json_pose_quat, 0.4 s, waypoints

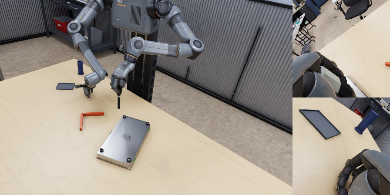R 415 -125 -2, -1 -4 -100, -67 -74 4, 0, tips 17 38 107, 24 52 108, 6 44 74, -13 40 66. L 562 217 273, -1 0 -100, -99 11 1, 25, tips 17 -28 123, 26 -70 124, 6 -68 125, -14 -42 56. Base. Camera 1315 698 848, -75 -33 -57, -46 88 9
{"right": {"position": [0.415, -0.125, -0.002], "rotation": [0.020, 0.933, -0.359, 0.002], "gripper": 0.000, "thumb": [0.017, 0.038, 0.107], "index": [0.024, 0.052, 0.108], "middle": [0.006, 0.044, 0.074], "ring": [-0.013, 0.040, 0.066]}, "left": {"position": [0.562, 0.217, 0.273], "rotation": [0.005, 0.665, -0.747, -0.006], "gripper": 0.025, "thumb": [0.017, -0.028, 0.123], "index": [0.026, -0.070, 0.124], "middle": [0.006, -0.068, 0.125], "ring": [-0.014, -0.042, 0.056]}, "base": [0.000, 0.000, 0.000]}

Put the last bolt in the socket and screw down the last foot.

{"right": {"position": [0.415, -0.126, 0.006], "thumb": [0.018, 0.040, 0.106], "index": [0.024, 0.048, 0.106], "middle": [0.006, 0.044, 0.069], "ring": [-0.013, 0.040, 0.061]}, "left": {"position": [0.562, 0.217, 0.274], "gripper": 0.010, "thumb": [0.022, -0.062, 0.109], "index": [0.025, -0.050, 0.118], "middle": [0.006, -0.053, 0.119], "ring": [-0.013, -0.042, 0.057]}}
